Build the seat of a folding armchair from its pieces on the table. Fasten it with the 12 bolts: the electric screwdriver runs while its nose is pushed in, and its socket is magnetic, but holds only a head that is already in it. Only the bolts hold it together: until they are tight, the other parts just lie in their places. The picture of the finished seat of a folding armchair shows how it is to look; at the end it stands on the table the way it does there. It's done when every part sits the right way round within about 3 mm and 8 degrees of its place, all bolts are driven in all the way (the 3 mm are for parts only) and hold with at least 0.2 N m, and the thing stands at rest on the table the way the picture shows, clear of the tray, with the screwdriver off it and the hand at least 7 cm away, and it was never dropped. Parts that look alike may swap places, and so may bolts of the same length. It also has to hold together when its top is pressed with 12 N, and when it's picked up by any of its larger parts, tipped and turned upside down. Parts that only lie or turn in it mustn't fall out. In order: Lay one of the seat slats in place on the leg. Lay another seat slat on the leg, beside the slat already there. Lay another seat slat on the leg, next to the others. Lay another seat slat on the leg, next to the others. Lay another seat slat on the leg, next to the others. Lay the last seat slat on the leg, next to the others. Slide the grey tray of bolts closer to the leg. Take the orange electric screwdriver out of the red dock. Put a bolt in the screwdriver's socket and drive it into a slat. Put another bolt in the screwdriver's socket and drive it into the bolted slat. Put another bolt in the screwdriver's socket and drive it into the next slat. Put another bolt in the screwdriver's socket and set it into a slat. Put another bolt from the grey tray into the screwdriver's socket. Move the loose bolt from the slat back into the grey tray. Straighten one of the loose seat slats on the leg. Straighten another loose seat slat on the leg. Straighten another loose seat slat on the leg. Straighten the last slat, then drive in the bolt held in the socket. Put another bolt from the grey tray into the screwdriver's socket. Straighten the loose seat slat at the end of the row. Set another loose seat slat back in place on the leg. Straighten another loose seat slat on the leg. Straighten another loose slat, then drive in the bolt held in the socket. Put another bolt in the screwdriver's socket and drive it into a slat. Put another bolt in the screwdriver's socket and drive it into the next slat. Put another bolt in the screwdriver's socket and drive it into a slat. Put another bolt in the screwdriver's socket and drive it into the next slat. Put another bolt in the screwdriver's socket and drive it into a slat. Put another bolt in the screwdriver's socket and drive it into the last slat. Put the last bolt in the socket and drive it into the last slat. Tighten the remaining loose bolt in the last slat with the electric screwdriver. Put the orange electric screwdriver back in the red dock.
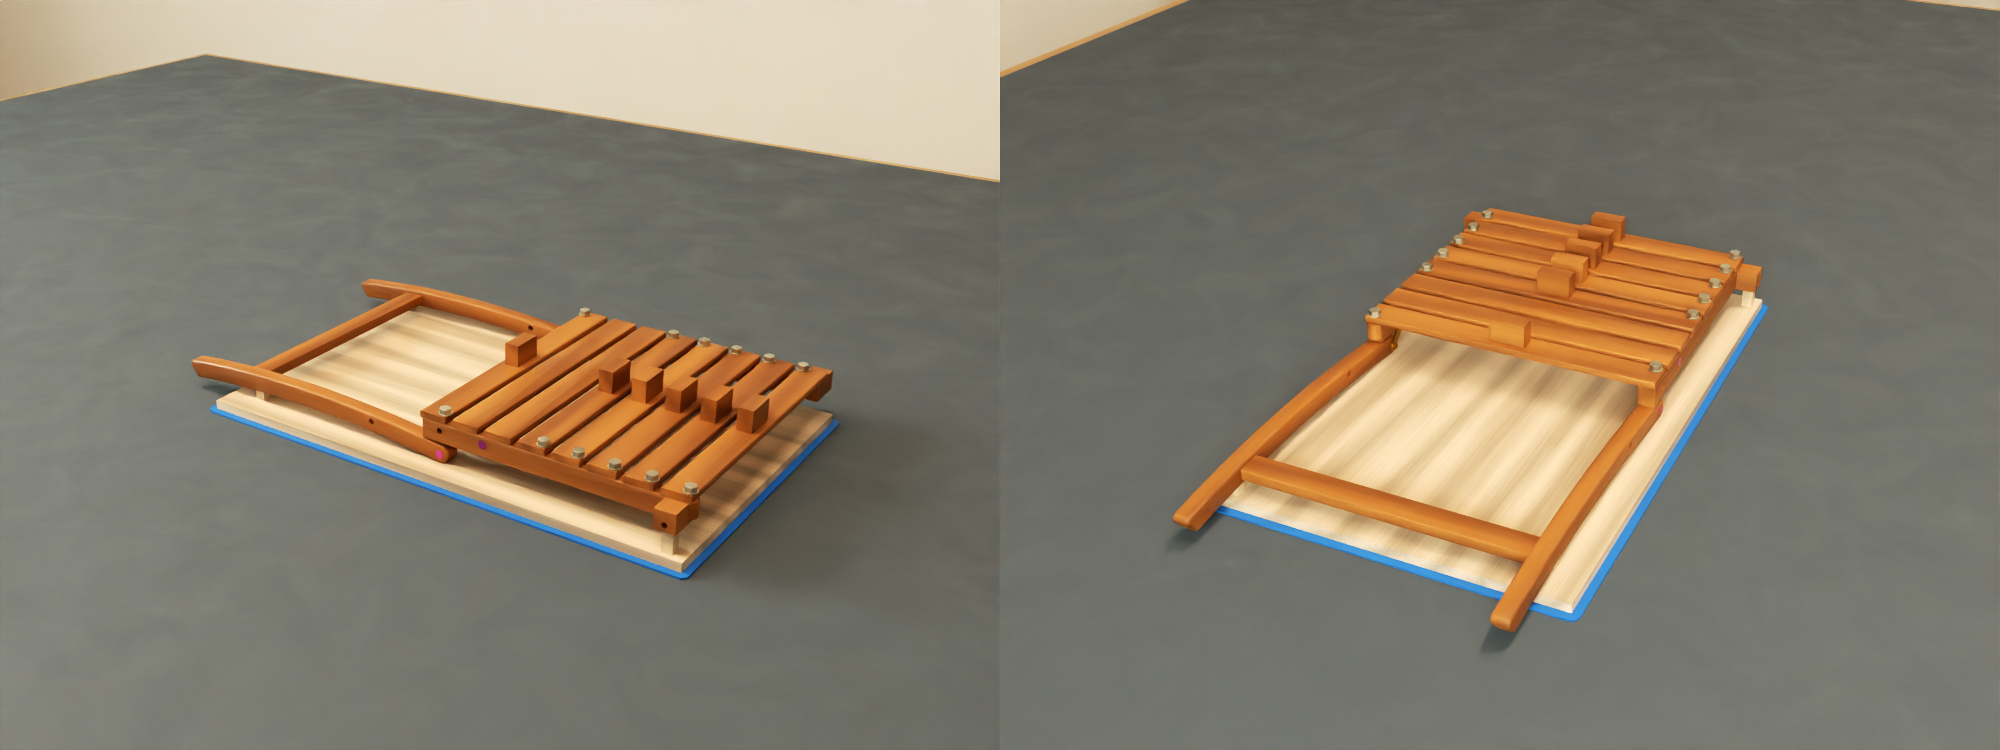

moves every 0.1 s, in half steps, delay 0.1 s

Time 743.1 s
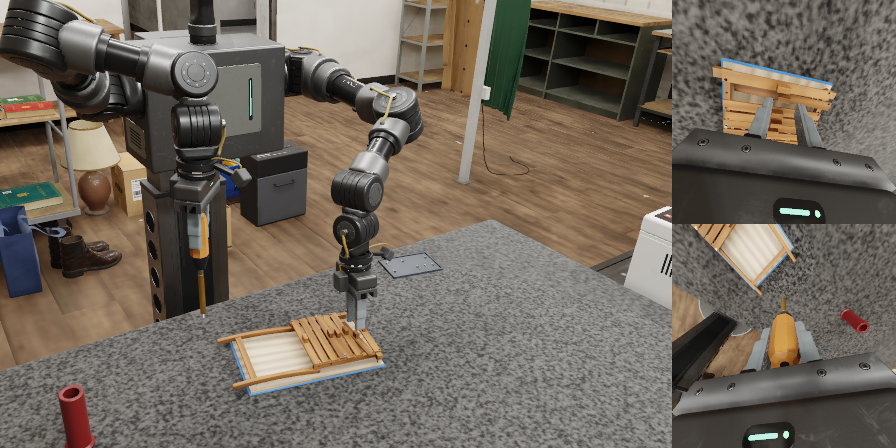C527 R445632500497600500488500401031e388544499 L520692525505599486538485409032e539594583

L502510502
L502510500
hold
hold
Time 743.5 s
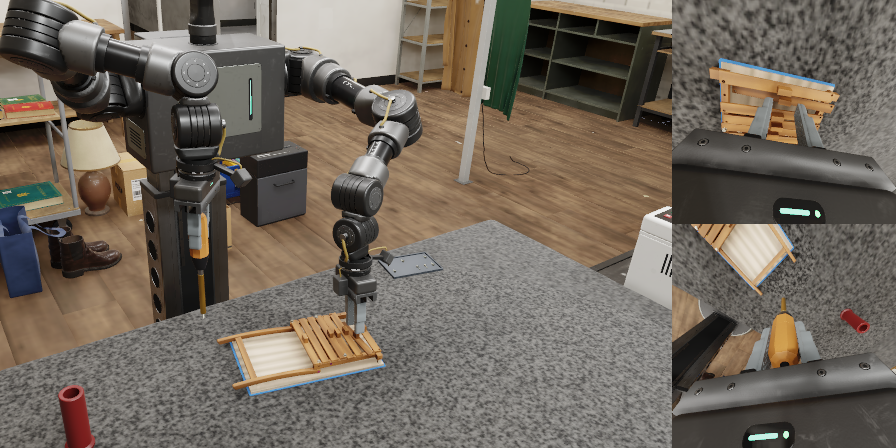C527 R445632500497600500488499401031e388544499 L521694525505599486538485409032e539595583

hold
hold
hold
hold
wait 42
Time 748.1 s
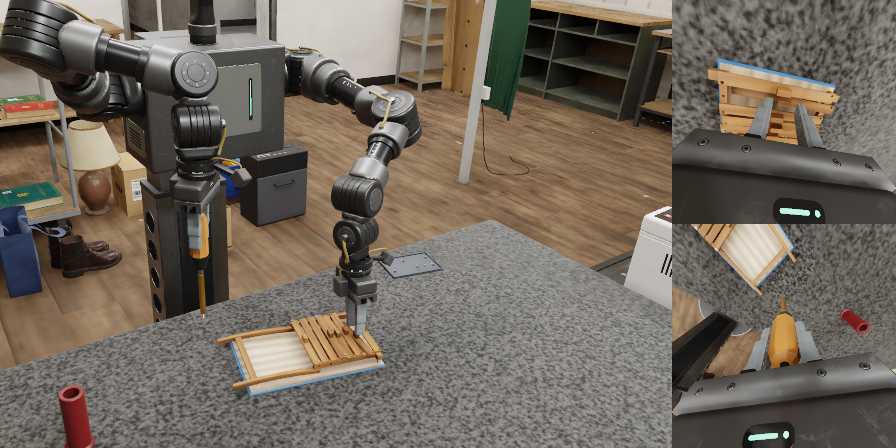C527 R445632500497600500488500401031e388544499 L521694525505599486538485409032e539595583

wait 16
L500502500
L500506500
L500510500
L500512498
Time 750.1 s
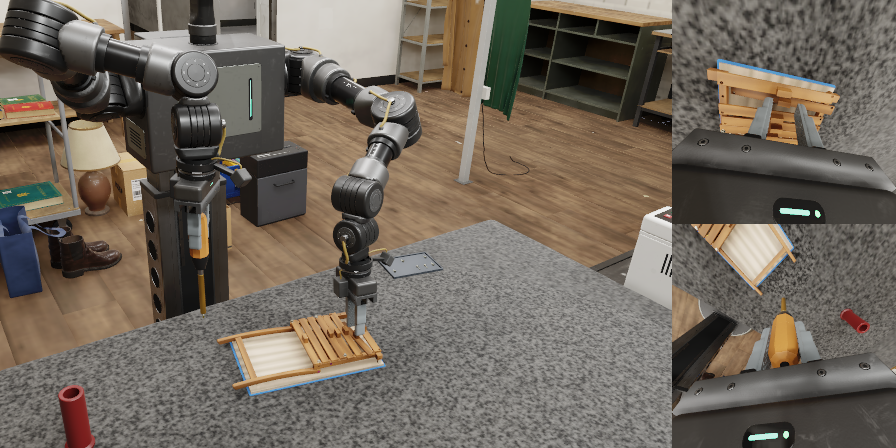C527 R445632500497600500488500401031e388544499 L521695525505599486538485409032e538596583

L500512498
L500510498498500500500
L500506500
hold
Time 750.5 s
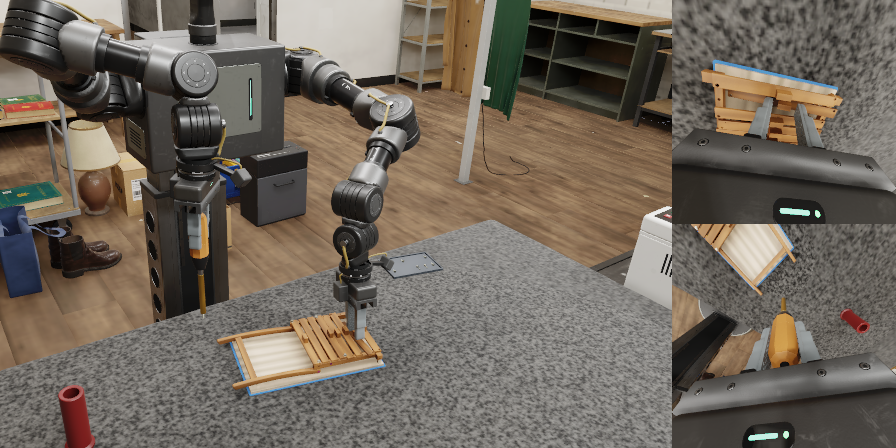C527 R445632500497600500488500401031e388544499 L521697525505599486538485409032e538597583

hold
L500500502500500500468
hold
hold
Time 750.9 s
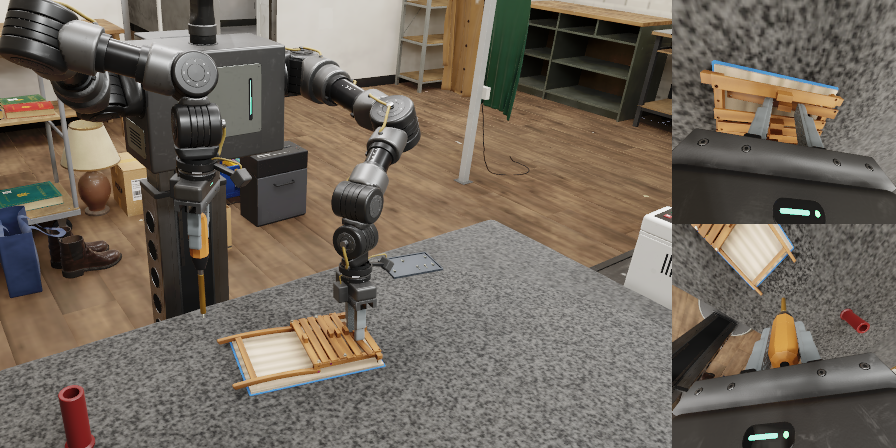C527 R445632500497600500488500401031e388544499 L521698525505599485537484409021e538598583

hold
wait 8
L500498498
hold
L502496496
